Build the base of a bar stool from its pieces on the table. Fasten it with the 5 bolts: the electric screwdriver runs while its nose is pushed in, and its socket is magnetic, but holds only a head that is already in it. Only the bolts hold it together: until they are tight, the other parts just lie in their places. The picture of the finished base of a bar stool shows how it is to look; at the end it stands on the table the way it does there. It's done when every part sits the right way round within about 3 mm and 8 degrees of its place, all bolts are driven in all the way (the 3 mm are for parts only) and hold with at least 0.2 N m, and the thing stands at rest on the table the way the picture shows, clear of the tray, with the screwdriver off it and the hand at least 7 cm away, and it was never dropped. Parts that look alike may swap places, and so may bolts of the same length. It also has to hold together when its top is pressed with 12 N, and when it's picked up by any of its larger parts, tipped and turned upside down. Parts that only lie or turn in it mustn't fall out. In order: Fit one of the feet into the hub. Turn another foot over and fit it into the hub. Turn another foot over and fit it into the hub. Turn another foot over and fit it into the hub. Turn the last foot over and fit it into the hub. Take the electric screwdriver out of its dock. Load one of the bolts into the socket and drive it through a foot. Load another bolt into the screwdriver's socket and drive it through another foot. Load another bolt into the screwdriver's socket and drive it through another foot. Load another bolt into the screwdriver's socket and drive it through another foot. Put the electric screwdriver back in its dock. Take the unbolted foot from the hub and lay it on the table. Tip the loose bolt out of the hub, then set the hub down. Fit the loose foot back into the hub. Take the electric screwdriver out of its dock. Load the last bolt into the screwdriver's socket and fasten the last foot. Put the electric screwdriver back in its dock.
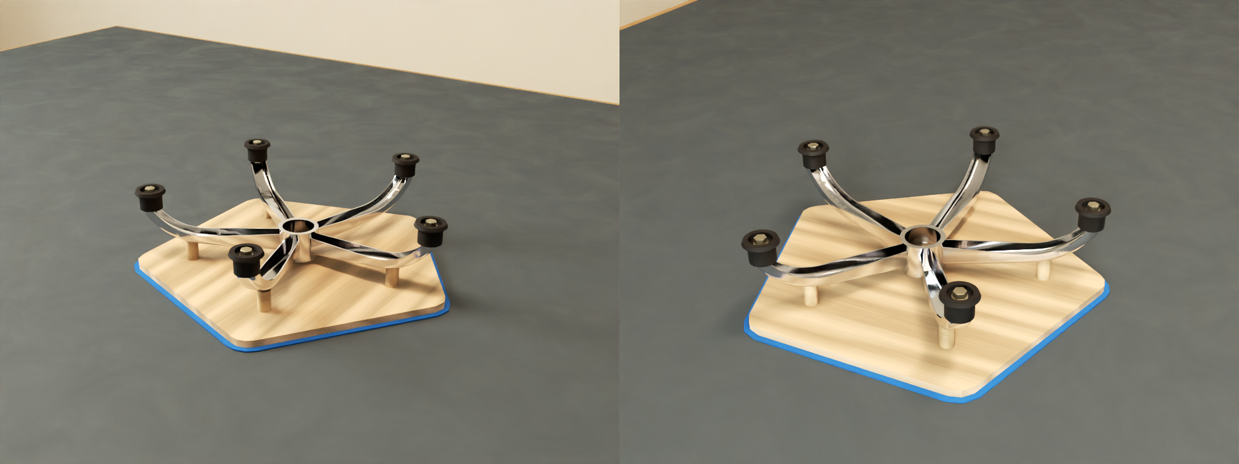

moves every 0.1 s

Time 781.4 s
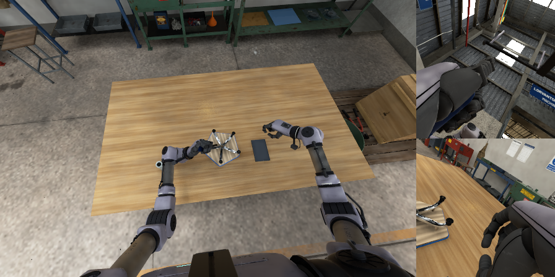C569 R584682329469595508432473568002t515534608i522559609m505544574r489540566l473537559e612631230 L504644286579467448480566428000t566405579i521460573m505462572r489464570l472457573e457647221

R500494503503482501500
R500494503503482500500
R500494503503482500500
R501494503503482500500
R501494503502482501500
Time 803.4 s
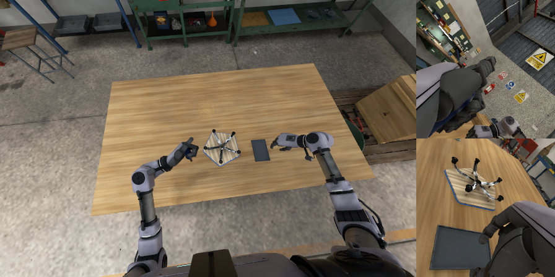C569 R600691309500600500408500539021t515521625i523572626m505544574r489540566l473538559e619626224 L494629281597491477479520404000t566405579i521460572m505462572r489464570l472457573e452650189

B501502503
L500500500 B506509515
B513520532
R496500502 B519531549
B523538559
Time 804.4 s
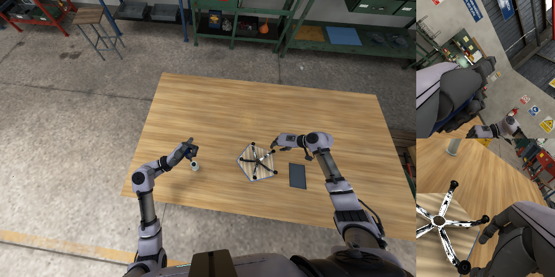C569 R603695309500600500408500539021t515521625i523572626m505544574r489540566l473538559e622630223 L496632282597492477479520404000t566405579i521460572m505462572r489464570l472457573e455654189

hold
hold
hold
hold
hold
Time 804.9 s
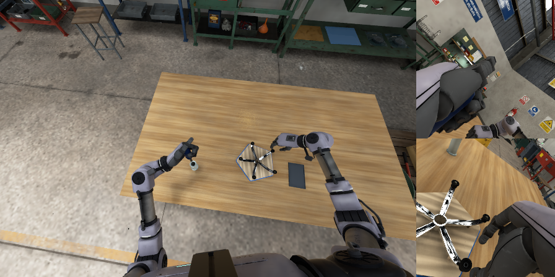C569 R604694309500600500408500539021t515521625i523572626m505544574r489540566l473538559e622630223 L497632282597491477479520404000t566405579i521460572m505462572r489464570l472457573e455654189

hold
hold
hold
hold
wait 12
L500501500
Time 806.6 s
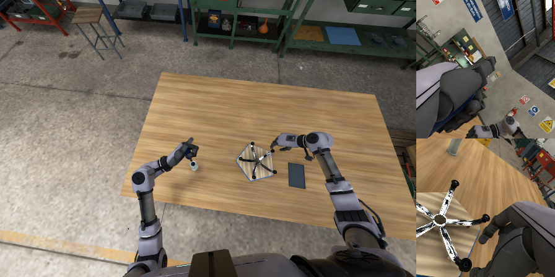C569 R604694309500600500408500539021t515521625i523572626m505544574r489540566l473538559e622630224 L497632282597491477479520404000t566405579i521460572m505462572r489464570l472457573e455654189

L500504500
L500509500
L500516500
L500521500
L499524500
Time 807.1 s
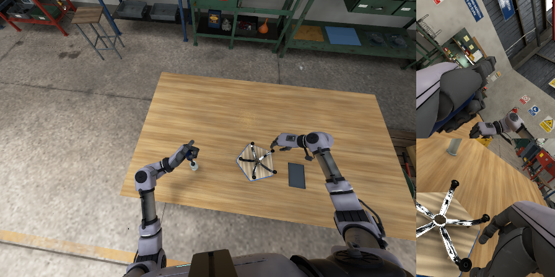C569 R604694309500600500408500539021t515521625i523572626m505544574r489540566l473538559e622630224 L498640282597491477479520404000t566405579i521460572m505462572r489464570l472457573e454654188

L499524500
L500525500500500501500
L500526501
L500528501
L500531501
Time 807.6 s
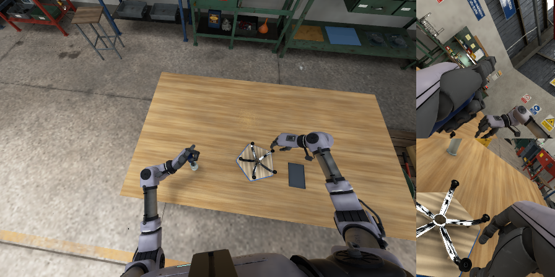C569 R604694309500600500408500539021t515521625i523572626m505544574r489540566l473538559e622630224 L497654282597491477479520404000t566405579i521460572m505462572r489464570l472457573e453654189

L499534501
L499535501
L500531500
L501525500
L501515500
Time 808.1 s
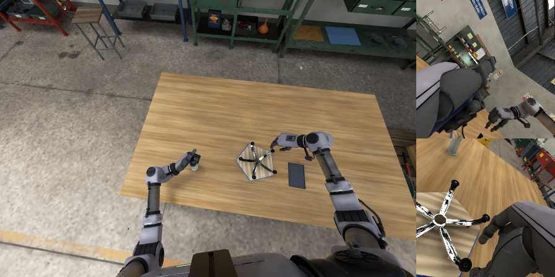C569 R604694309500600500408500539021t515521625i523572626m505544574r489540566l473538559e622630224 L497670282597491477479520404000t566405579i521460572m505462572r489464570l472457573e451654194

L500507501
L500502500
hold
hold
hold
L500500501
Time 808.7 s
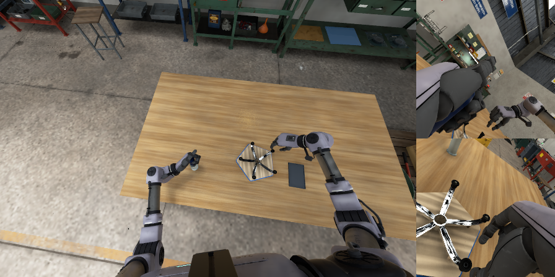C569 R604694309500600500408500539021t515521625i523572626m505544574r489540566l473538559e622630224 L498671282597491477479520404000t566405579i521460572m505462572r489464570l472457573e451654194

L500501500
L500503500
L500504500
L499504501
L499504500
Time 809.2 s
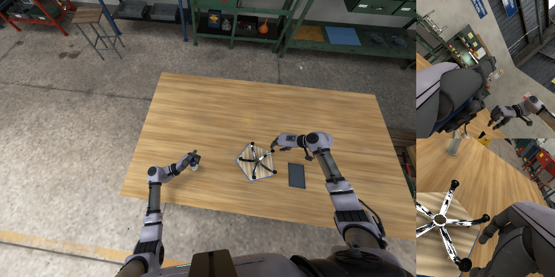C569 R604694309500600500408500539021t515521625i523572626m505544574r489540566l473538559e622630224 L497673282597491477479520404000t566405579i521460572m505462572r489464570l472457573e451654195

L500504500
L500505500
L500504501
L500504500
L500503500
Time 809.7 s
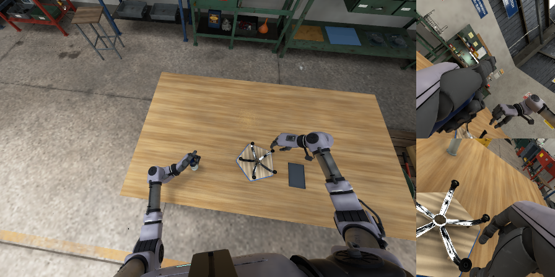C569 R604694309500600500408500539021t515521625i523572626m505544574r489540566l473538559e622630224 L497675282597492477479520404000t566405579i521460572m505462572r489464570l472457573e451654196

L500502500
L500499500
L500499500
hold
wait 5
L500500500500500500500t499499500i500500496
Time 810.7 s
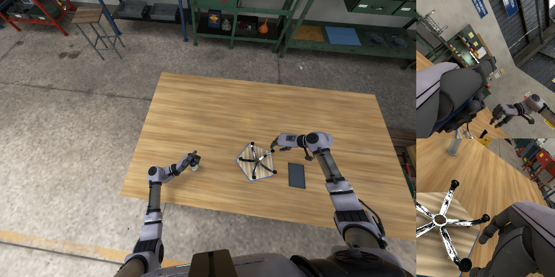C569 R604694309500600500408500539021t515521625i523572626m505544574r489540566l473538559e622630224 L497676282597492477479520404000t566405579i521461572m505462572r489464570l472457573e451654196

Li500497502m500497502r500497502l500498502
Li501486519m500485522r499485520l498490511
L501500500i502470529m500466535r497464533l496479517
Li502468524m500458532r497461529l496479514
Li502476513m500469516r498477512
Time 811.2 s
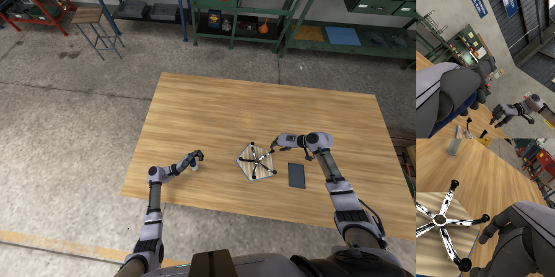C569 R604694309500600500408500539021t515521625i523572626m505544574r489540566l473538559e622630223 L497676282597492477479520404000t565404579i523430602m505425609r487428605l468436590e451654196

Lr499489503l499493502
Li501492502m500495501r500496501
Lr500496501
hold
Li500499500r500499500
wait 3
L500500500
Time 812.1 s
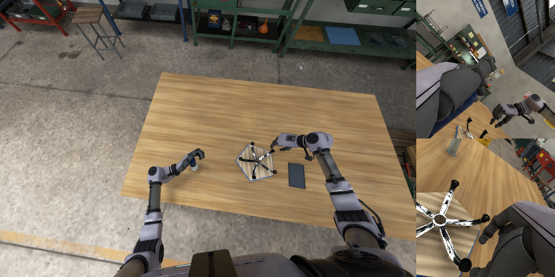C569 R604694309500600500408500539021t515521625i523572626m505544574r489540566l473538559e622630224 L497676282597492477479520404000t565404579i524419605m505416611r486422606l467431591e451654196

L498501501
L495501502
L489501505
L483502508
L477503510
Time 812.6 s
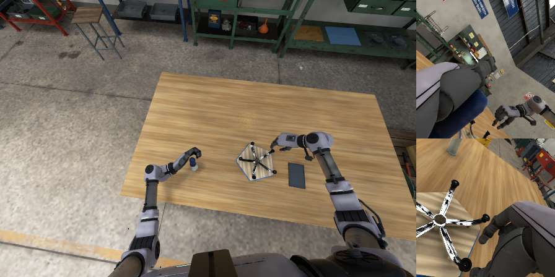C569 R604694309500600500408500539021t515521625i523572626m505544574r489540566l473538559e622630224 L493676284597492477479520404000t565404579i524419605m505416611r486422606l467431591e447654199

L473504511
L469504511
L468503510
L469502507
L473503504
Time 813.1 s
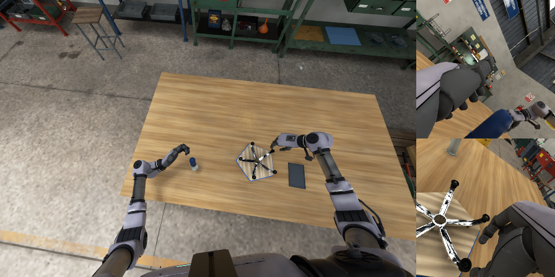C569 R604694309500600500408500539021t515521625i523572626m505544574r489540566l473538559e622630223 L476678289597492477479520404000t565404579i524419605m505416611r486422606l467431591e435652206

L482502502
L491501501
L497500500
hold
hold
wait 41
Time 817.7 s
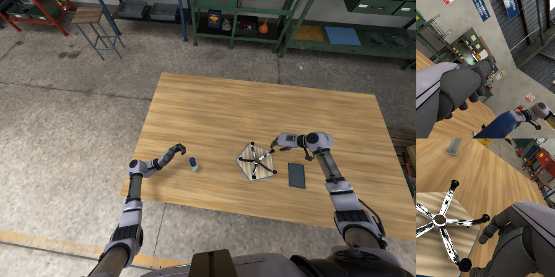C569 R604694309500600500408500539021t515521625i523572626m505544574r489540566l473538559e622630224 L472679290597492477479520404000t565404579i524419605m505416611r486422606l467431591e432651208

R500502500
R499506500
R499512500
R501518501
R502521501
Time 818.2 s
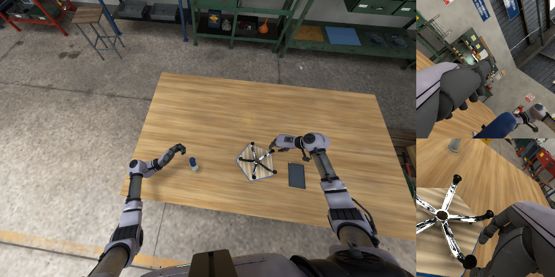C569 R604699309500600500408500539021t515521625i523572626m505544574r489540566l473538559e619632225 L472679290597492477479520404000t565404579i524419605m505416611r486422606l467431591e432651208

R501520501
R500518501
R500515501
R500511500
R500507499
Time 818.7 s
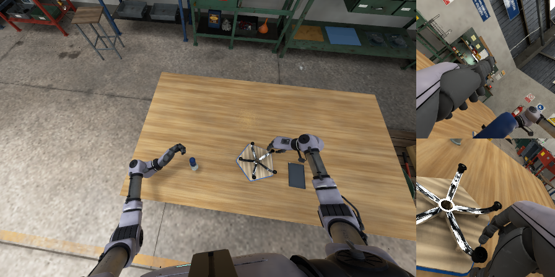C569 R604708309500600500408500539021t515521625i523572626m505544574r489540566l473538559e614636227 L472678290597492477479520404000t565404579i524419605m505416611r486422606l467431591e432651208

R500505499
hold
hold
Rt500503500i500498500
Rt500506500i500494500
Rt500506500
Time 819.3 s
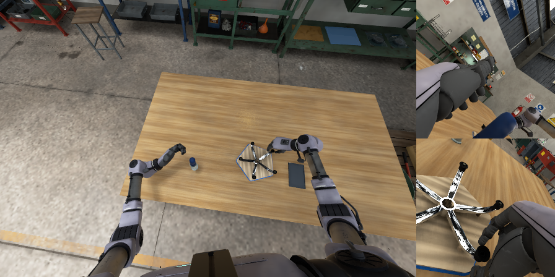C569 R604709309500600500408500539016t515525625i522568626m505544574r489540566l473538559e613636227 L472679290597492477479520404000t565404579i524419605m505416611r486422606l467431591e432651208

Rt500505500i500494500
Rt500505500i500494500
Rt500505500i500494500
Rt500504500i500494500
Rt500505500i500493500
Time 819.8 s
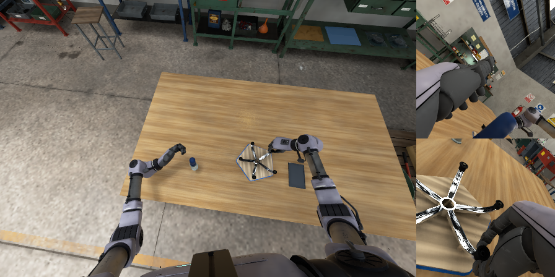C569 R604709309500600500408500539006t515531625i522560626m505544574r489540566l473538559e613636227 L472678290597492477479520404000t565404579i524419605m505416611r486422606l467431591e432651208

Rt500502499i500497499
Rt500506498i499493497m500500498r500500499l500500499
Rt501507498m500500497r500500497l500500497
Rt501508498i499492497m500500497
R501500500m500500497r500500497l500500498
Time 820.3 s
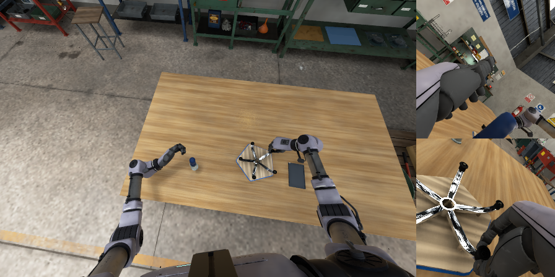C569 R604709309500600500408500539004t515532624i522559626m505544571r489540563l473538556e613636227 L472678290597492477479520404000t565404579i524419605m505416611r486422606l467431591e432651208

Rm500500497r500500497l500500498
Rm500500497l500500498
Rm500500497r500500497l500500498
Rm500500497r500501498l500501498
R500498500
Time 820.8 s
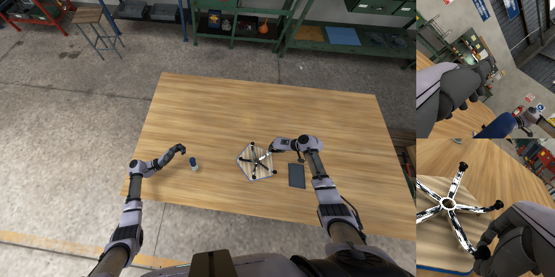C569 R604709309500600500408500539004t514533624i522559626m505544566r488541559l473538553e613636227 L472678290597492477479520404000t565404579i524419605m505416611r486422606l467431591e432651208

R500497500r500501499
R500496500
R500496500
R500496500
R500496500
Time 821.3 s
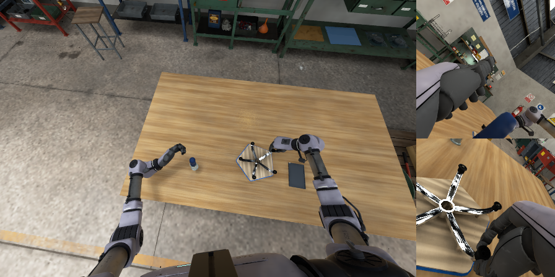C569 R604707309500600500408500539004t514533624i522559626m505544566r488542558l473539553e614636227 L472679290597492477479520404000t565404579i524419605m505416611r486422606l467431591e432651208

R500496500t502507499
R499495500
R499496500
R500497500t502507498
hold
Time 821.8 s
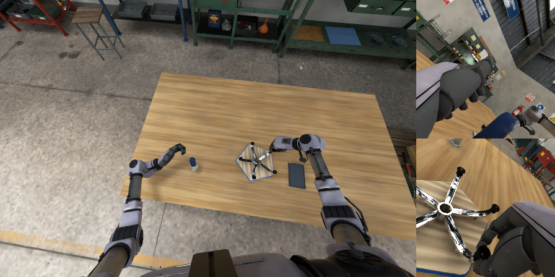C569 R604705309500600500408500539004t515532625i522559626m505544566r488542558l473539553e615635226 L472678290597492477479520404000t565404579i524419605m505416611r486422606l467431591e432651208

R500499500
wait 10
Rt502507498
hold
hold
hold
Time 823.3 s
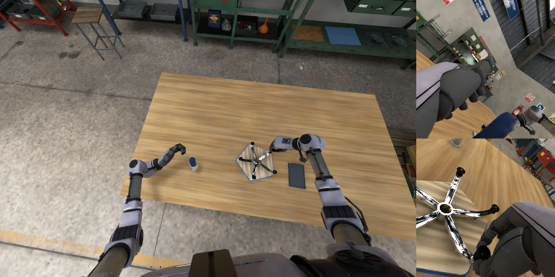C569 R604705309500600500408500539004t515532624i522559626m505544566r488542558l473539553e615635226 L472679290597492477479520404000t565404579i524419605m505416611r486422606l467431591e432651208

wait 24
R501498500
R500495501
R495489502500501500500
R488483505
R479477510500503500500
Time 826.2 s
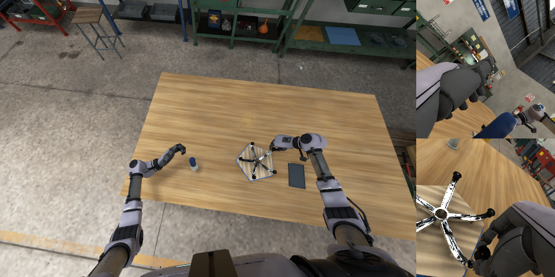C569 R602701310500600500408500540004t515532624i522559626m505544566r488542558l473539553e616634225 L472679290597492477479520404000t565404579i524419605m505416611r486422606l467431591e432651208

R471474516500504500500
R464475519500505500500
R460479520500505500500
R458488520500505500500
R456497521500506500500
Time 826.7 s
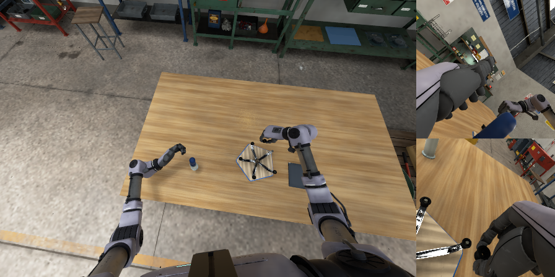C569 R584690320500600500412500548004t515532624i522559626m505544566r488542558l473539553e605641230 L472679290597492477479520404000t565404579i524419605m505416611r486422606l467431591e432651208

R457507521500506500500
R460515521500505500500
R462524519500505500500
R465530516501505500500
R468534515501505500500
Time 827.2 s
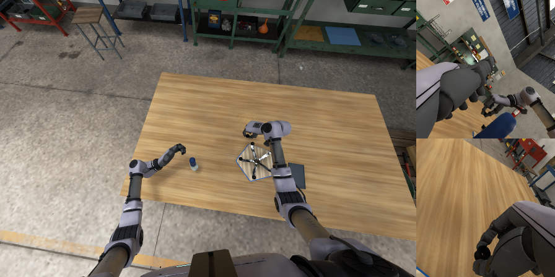C569 R563699330500600499417500556004t515532624i521559626m505544566r488542558l473539553e580648239 L472678290597492477479520404000t565404579i524419605m505416611r486422606l467431591e432651208

R471535514501504500500
R475532513501503499500
R479527510501503499500
R486518506
R492511503500501500500
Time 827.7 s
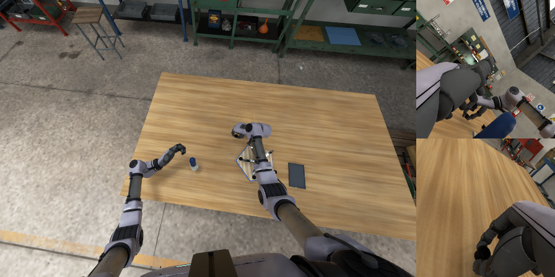C569 R550714336500600500421500561004t515532624i521559626m505544566r488542558l473539553e566647245 L472678290597492477479520404000t565404579i524419605m505416611r486422606l467431591e432651208

R497505502
hold
hold
hold
hold
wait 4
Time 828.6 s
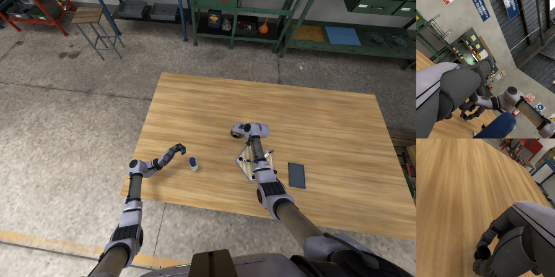C569 R549715336500600500421500561004t515532624i521559626m505544566r488542558l473539553e565647246 L472678290597492477479520404000t565404579i524419605m505416611r486422606l467431591e432651208

R500502501501500500500
R500504501
R500506501501500501500
R500507500
R500506500501501501500
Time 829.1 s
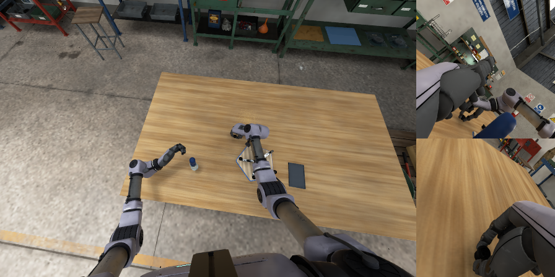C569 R549718337499600501421498561004t515532624i521559626m505544566r488542558l473539553e565647247 L472678290597492477479520404000t565404579i524419605m505416611r486422606l467431591e432651208

R499506500
R500506500501500501500
R500506500
R501505500501500500500
R500504500501500500500
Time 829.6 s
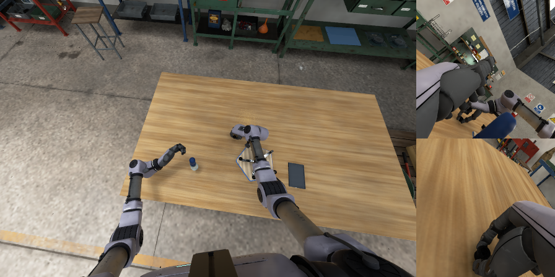C569 R549720337498600503421497562004t516532624i521559626m505544566r488542558l473539553e566647247 L472679290597492477479520404000t565404579i524419605m505416611r486422606l467431591e431651208

R500500499500500500500
R500500499t500508498i499493498
hold
hold
hold
